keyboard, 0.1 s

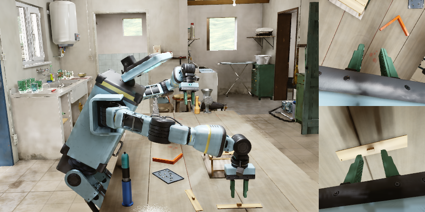R 300 599 1120, -1 100 0, -100 -1 1, 37. L 170 353 1795, 0 94 -34, -96 -10 -27, 32. Base. Camera 1416, -1 20 98, 100 3 0

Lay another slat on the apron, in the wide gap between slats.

R> d1 f9 w2 q1 x5
